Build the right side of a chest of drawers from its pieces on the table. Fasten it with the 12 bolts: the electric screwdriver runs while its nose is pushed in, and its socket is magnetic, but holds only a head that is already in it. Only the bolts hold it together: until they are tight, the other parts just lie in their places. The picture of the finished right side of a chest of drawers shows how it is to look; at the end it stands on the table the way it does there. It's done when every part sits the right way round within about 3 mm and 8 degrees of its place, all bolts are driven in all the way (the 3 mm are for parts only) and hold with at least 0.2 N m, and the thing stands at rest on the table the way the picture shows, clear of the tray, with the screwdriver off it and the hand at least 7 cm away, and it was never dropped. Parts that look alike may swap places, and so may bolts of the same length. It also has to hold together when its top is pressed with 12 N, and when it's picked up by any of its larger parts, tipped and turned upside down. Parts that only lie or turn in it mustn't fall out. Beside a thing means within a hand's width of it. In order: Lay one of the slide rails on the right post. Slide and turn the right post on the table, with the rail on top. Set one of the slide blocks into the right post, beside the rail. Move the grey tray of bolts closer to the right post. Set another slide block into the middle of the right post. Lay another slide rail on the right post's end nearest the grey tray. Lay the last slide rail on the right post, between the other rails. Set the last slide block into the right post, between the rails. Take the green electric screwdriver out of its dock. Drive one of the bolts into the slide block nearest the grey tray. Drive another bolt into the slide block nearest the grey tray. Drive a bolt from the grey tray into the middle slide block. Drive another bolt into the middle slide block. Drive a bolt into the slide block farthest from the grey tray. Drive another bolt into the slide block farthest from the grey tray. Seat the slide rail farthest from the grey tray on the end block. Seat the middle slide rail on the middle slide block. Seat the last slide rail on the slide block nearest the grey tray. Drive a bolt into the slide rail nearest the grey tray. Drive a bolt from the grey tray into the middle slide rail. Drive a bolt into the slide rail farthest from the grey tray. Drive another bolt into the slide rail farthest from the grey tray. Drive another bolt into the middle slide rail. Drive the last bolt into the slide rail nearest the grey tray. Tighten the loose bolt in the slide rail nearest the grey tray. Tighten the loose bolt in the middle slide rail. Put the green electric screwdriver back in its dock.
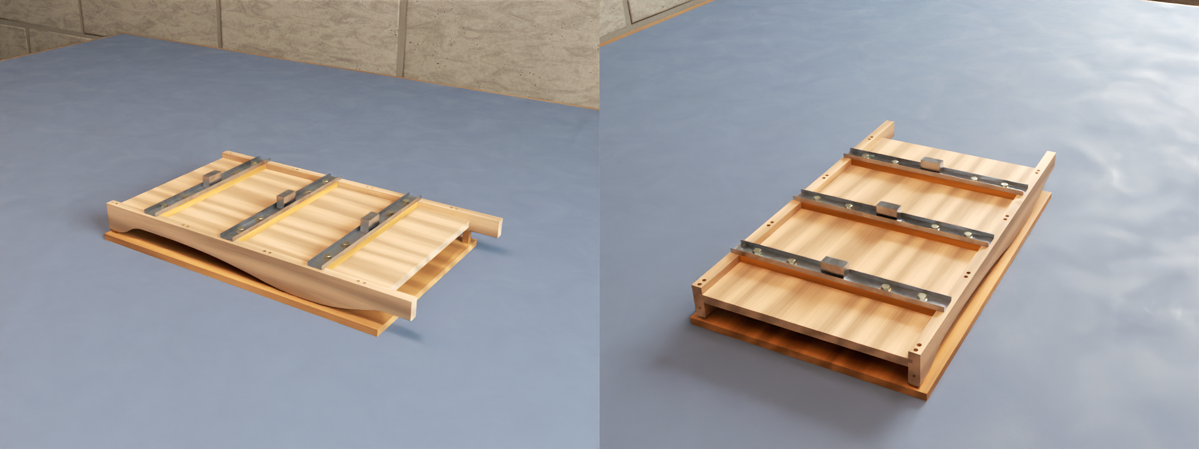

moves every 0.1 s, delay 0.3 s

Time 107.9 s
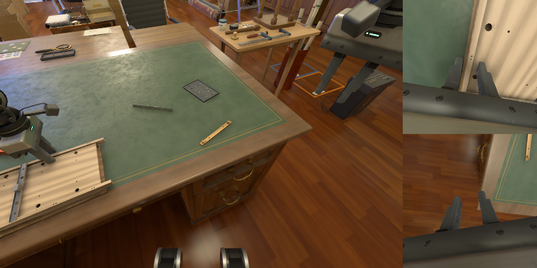C550 R565553318501600500428500570030e617501268 L389609316500600500543500409026e374530250 E500550

L500498500
L501496500
L500491499
L499485499
L499480500
L500478501
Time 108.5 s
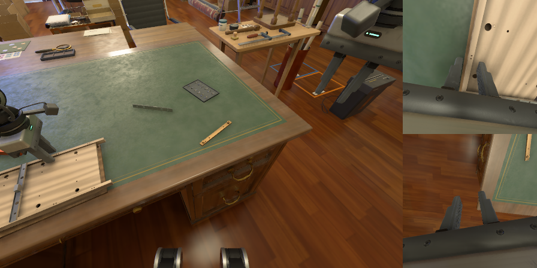C550 R565553318501600500428500570030e617501268 L389608316500600500542500409026e374530249 E500550

L500481501
L499486501
L499493501
hold
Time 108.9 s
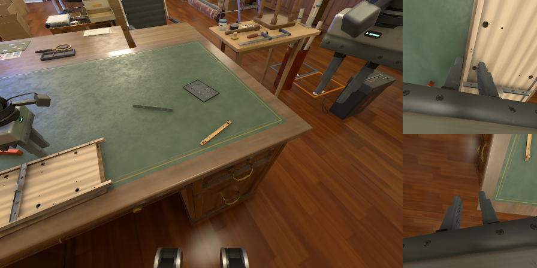C550 R565553318501600500428500570030e617501268 L389600316500600500542500409026e374529247 E500550

hold
hold
hold
hold
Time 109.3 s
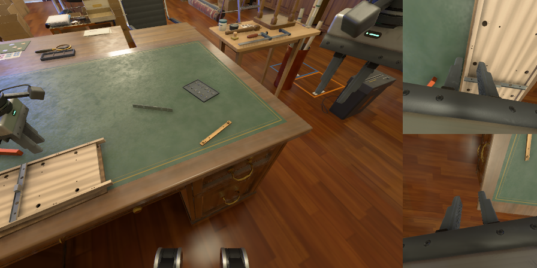C550 R565553318501600500428500570030e617501268 L389596316500600500542500409026e374529247 E500550

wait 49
R496504503
R491508506
R483515511
R476522516
R469528522
R465532527500501500500
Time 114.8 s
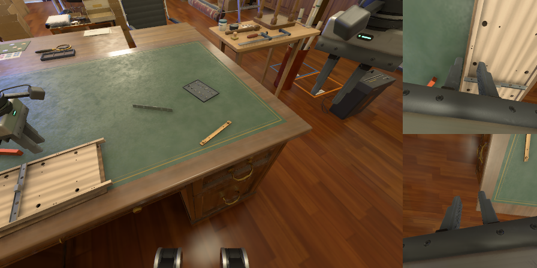C550 R563555319501600500428500570030e615500270 L389596316500600500542500409026e374529247 E500550

R464532528e466504535
R465532526
R465533525500500501500
R464534526
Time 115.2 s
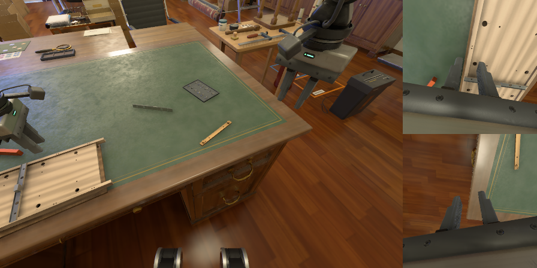C550 R550566328501600500429501570030e605501283 L389596316500600500542500409026e374529247 E500550

R465534526
R466534525
R470534523
R474534519501501500500
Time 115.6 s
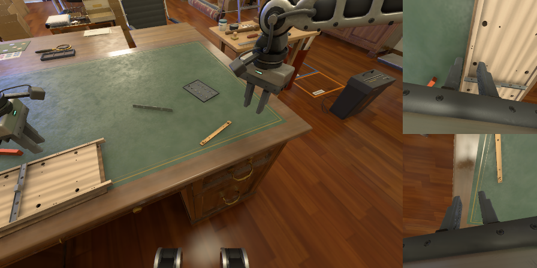C550 R535581339501600499429501570030e589507297 L389596316500600500542500409026e374529247 E500550

R482531513e475519509
R490526509
R497519505500500501500
R499513502
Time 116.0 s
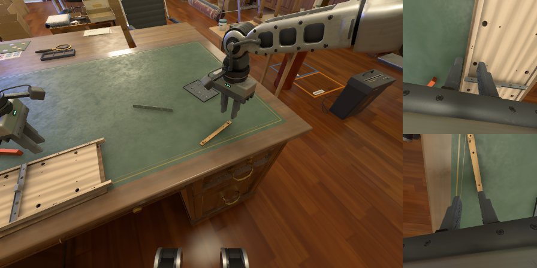C550 R521596349501600499429501571030e573517305 L389596316500600500542500409026e374529247 E500550

R500507501
L500500500
hold
hold
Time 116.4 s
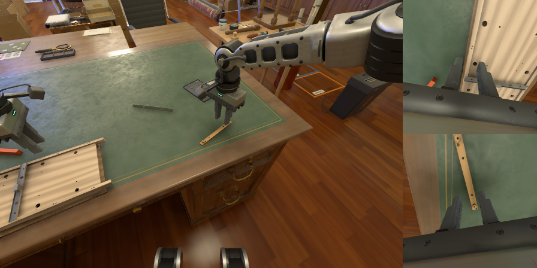C550 R519605351500600499429501571030e568523307 L389596316500600500542500409026e374529247 E500550

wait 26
R500501500
R500505500
R501511500
R501517500501500500500
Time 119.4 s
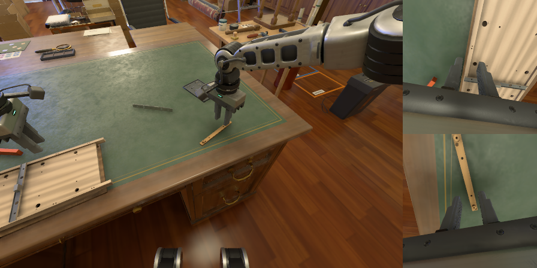C550 R519605351500600499429501571030e568523307 L389596317500600500542500409026e374529247 E500550

R500519500
R500517500
R501513501
R500509501
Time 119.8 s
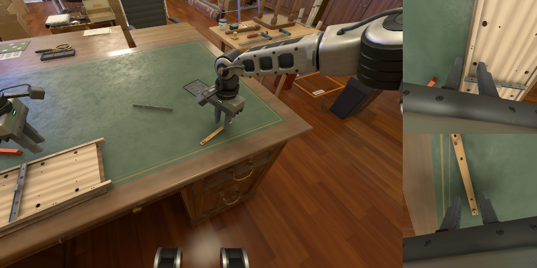C550 R519611351500600500429500571030e568526307 L389596317500600500542500409026e374529247 E500550

R499505500
hold
hold
R500500500500500500470
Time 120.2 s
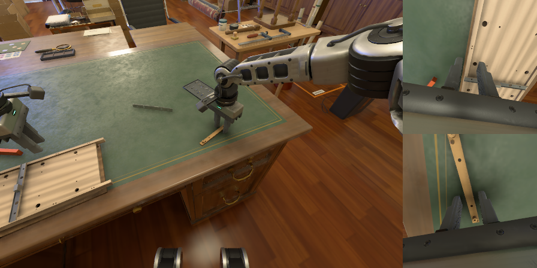C550 R519616351500600500429500571030e567529307 L389596317500600500542500409026e374529247 E500550

hold
hold
hold
hold
hold
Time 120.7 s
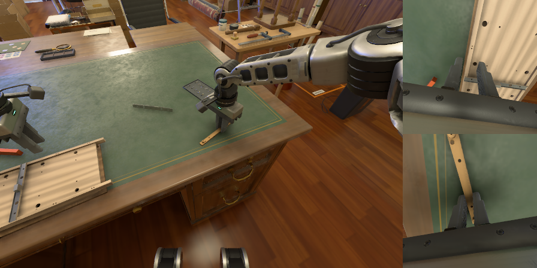C550 R519616351500600500429500571012e567530307 L389596317500600500542500409026e374529247 E500550

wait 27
R500499500 L500499500500500500503
R500495500 L501496499
R501489501 L502492499500500499500
R501479500 L506489500499499496500
R501471499500501501500 L510488501499497494500
R500467498499502501500 L514489501498496491500
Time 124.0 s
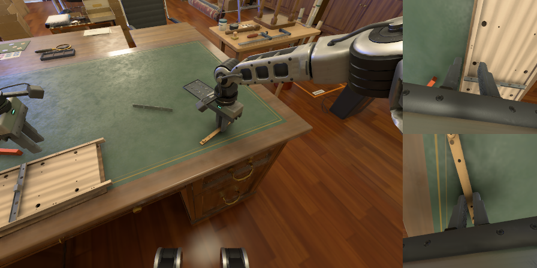C550 R519615351500600500429500571012e567529307 L389595316500600500542500409029e374529247 E500550

R497468496496502502500 L516491500498495489500
R495474494493504503500e501488498 L518493501498495488500
R493481493491507505500 L520493501498495487500
R491488492489509506500 L521493501497494486500
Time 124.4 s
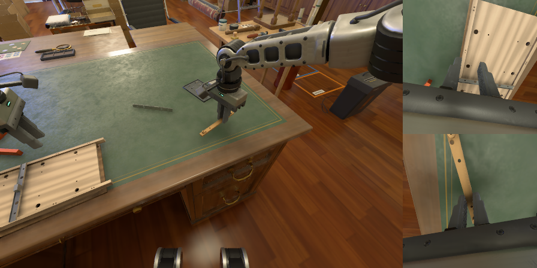C550 R519602351498600499431500572012e570523307 L394590317511599498546493412029e374528247 E500550

R490492490488510507500 L520494500497494487500
R488493490487510508500 L521493501498494487500
R488493490487510508500 L522493502498494487500
R489493489487511507500 L521493502498495487500
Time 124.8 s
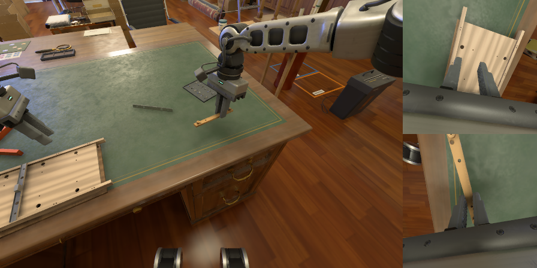C550 R516595348490598485439506579012e570520306 L403587317530595496551481416029e374528248 E500550

R490493489487511507500 L520493502498495486500
R490492489487510508500 L520492501498494486500
R489492490487510508500 L520493501497494487500
R488492490487510508500 L519493501497494487500
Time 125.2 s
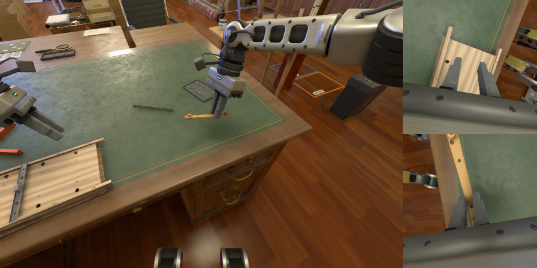C550 R511592343476592469451516586012e570524307 L412584318548587497553468421029e374529248 E500550

R488492490487511507500 L518493502498494487500
R489491490487511507500 L519493501498495487500
R490491490487510508500 L520492501498495486500
R489492490487510508500 L520492501498494486500
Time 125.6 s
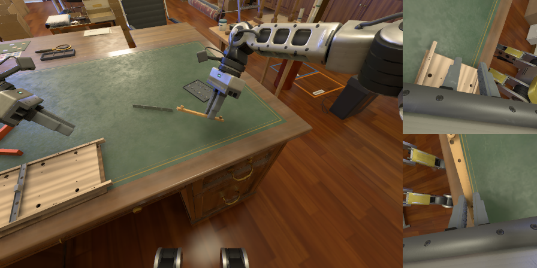C550 R506588338460581457462528588012e572528307 L420581319565576499552455428029e374529248 E500550

R489492490487510508500 L519492501498494487500
R489492491487511508500 L519491501497494487500
R489492492487511508500 L519491503497494487500
R489491492488510508500 L519491503498494487500
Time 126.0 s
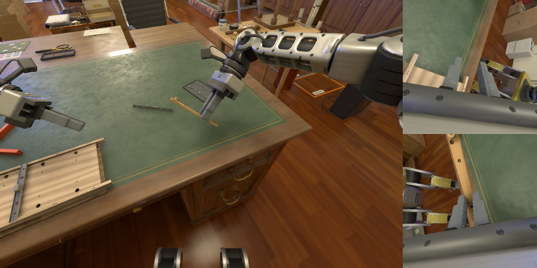C550 R501584334444566450472542586012e575532306 L429578319579561503547443433029e374531247 E500550

R489491492488510507500e510507496 L520492503498495487500
R489491492487511507500 L519492503498495487500
R489492492487511508500 L518492503498494486500
R489492493487510508500 L517491502498494486500
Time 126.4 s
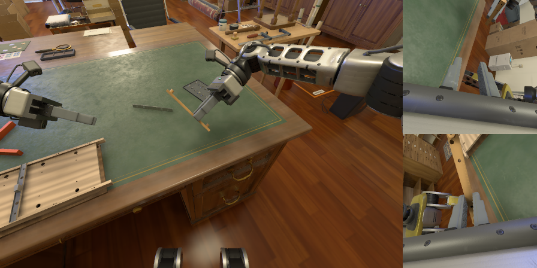C551 R496581330430549449480555581012e580537304 L437574320589545509541431440029e374532247 E500550

R490490494487510508500 L517490502498494487500
R490491493487510508500 L516490502498494487500
R489491493487511508500 L516491502498494487500
R489490494487511508500 L516492503498495487500
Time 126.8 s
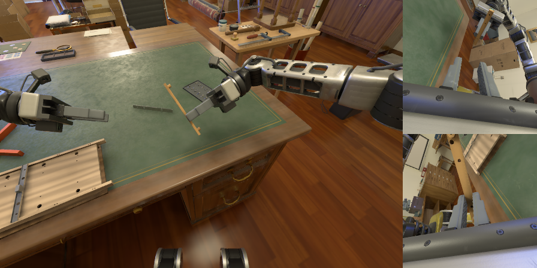C550 R491577327417531453485569571012e585542302 L445571322595526516531422445029e374533247 E500550

R491490495488510507500 L517492503498495488500
R492492496489509506500e509508494 L520494503498496491500
R493493495490508506500 L522497504498497493500e503503511
R495496496493506505500 L525499506499498496500
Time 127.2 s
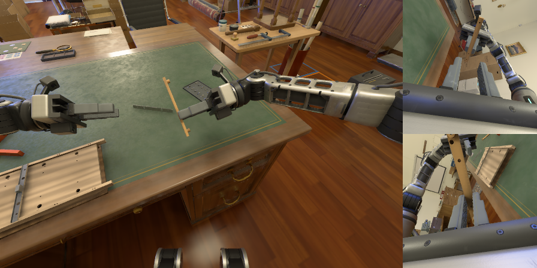C550 R486573324407511464487581557012e591549298 L453567323597506524518415450029e374535248 E500550

R497498498496504503500 L527500506500499498500
L525501505
L521500505
L515500504
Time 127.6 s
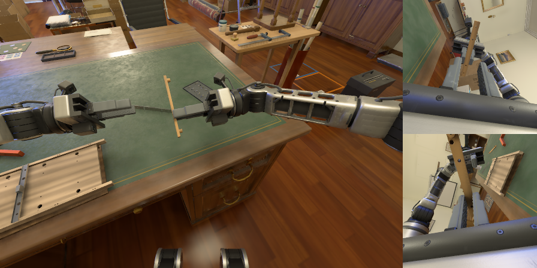C550 R484571322404501472487586549012e593552296 L463566325596500527514414452029e375537253 E500550

L509500503
hold
hold
L500500500
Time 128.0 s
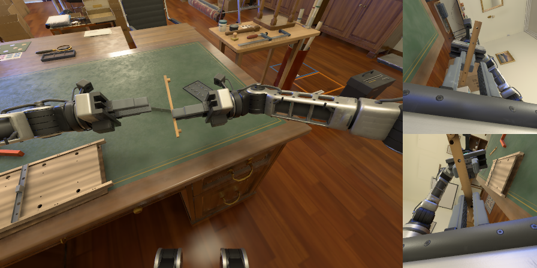C550 R484571322404500473487586548012e593552295 L471567327596500527513413452029e378539259 E500550

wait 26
L501500500
L504500501
L508500502
L513499504
L517499505501500500500
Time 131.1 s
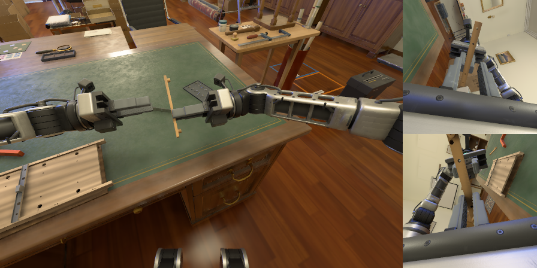C550 R484571322404500473487586549012e593552295 L471567327596500527513413452029e378539259 E500550

L517499505
L514499504
L511499503
L508500502
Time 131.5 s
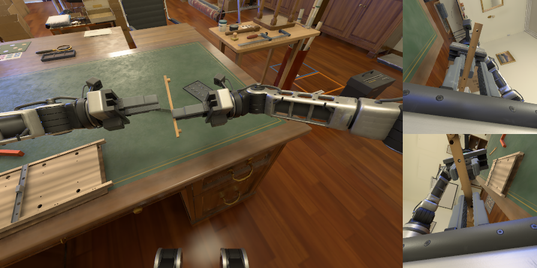C550 R484571322404500473487586549012e593552295 L477566329596500527513414451029e380540263 E500550

L506500502
L504500501
hold
hold
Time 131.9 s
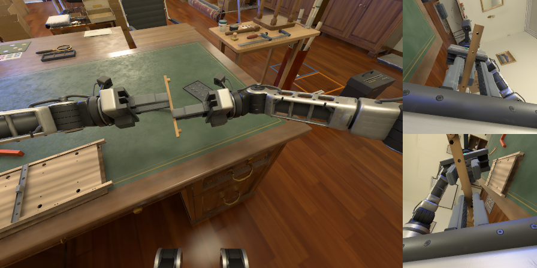C550 R484571322404500473487586549012e593552295 L482566330596500527513414451029e382542267 E500550

L500500500500500500471
hold
hold
hold
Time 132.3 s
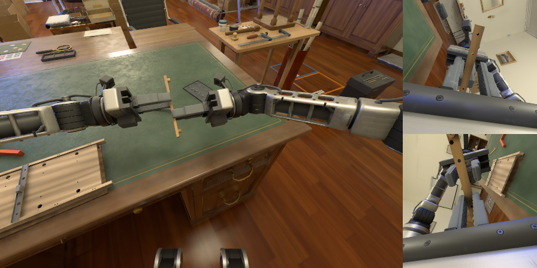C550 R484571322404500473487586549012e593552295 L483566331596500527513414451029e382542267 E500550

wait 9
R499500500499500500518
hold
R500500500500500500500
hold
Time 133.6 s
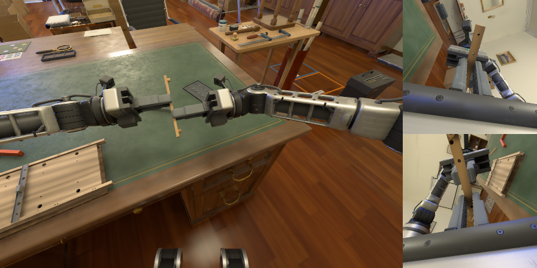C550 R484571322404500473486586549012e593552295 L483566331596500527514414451012e382542267 E500550

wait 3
R502500501
R507500502
R514500504
R522500505
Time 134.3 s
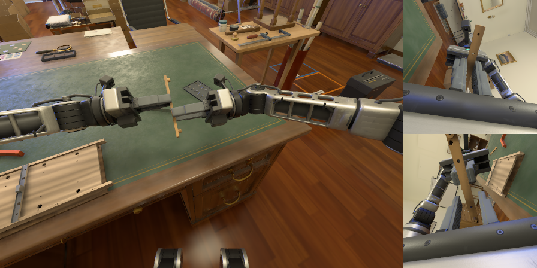C550 R484571322404500473486587548030e593552295 L483566331596500527513414451012e382542267 E500550

R528500506501500497500 L497500499
R533499506501500495500 L492501498499500501500
R532497503502500491500 L485502496497499503500
R529497500503500488500 L477504493496497506500
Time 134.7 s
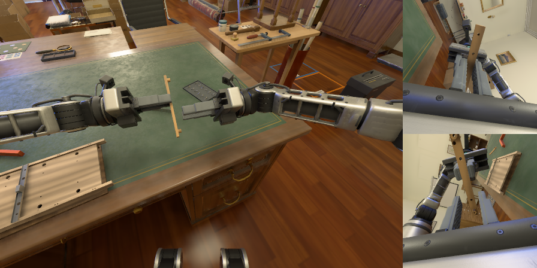C550 R491571324404501473487586548030e596552294 L483566331596500527513414451012e382542267 E500550

R526495498504500485500 L470507489494496509500
R525495497505500483500 L466510487491495512500
R525495497505500482500e513466491 L464511487490494513500
R525495496504499482500 L462511487490494513500e490486465
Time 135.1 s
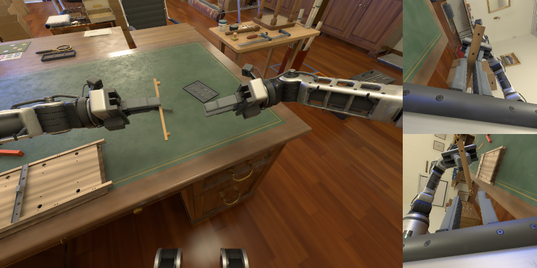C550 R505570325405516474500586552030e605544290 L475567328595507530520413456012e379539262 E500550

R525496496504499482500 L461512488490494514500
R525497495505500482500e509473489 L461513489490494514500
R524494496505500482500 L461512489490495514500e496504468
R524495496505500482500e504475490 L461513487490495514500
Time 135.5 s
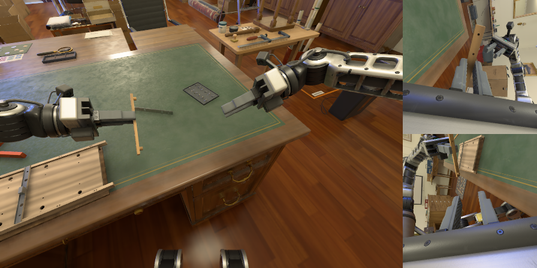C550 R516569324413543476522578558030e611532286 L459574322589530535540413471012e374532248 E500550

R525495496504500482500 L460512486489494514500
R528493496505499482500 L460509486489493514500
R530496496504499482500 L460511486490493514500
R529495497504500482500 L460511486490494514500e502505482
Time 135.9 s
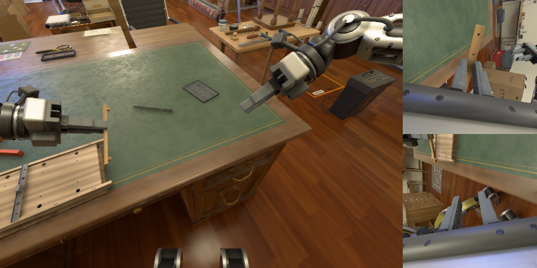C551 R527565322427566480542565564030e615520281 L442577316577552536559420488012e372532233 E500550

R528495497505500482500 L460511484489494514500
R528496496505500482500e502484490 L460511483489494514500
R528495495504500482500 L460510484490495514500e502500489
R528494495504499482500 L460509485490495514500
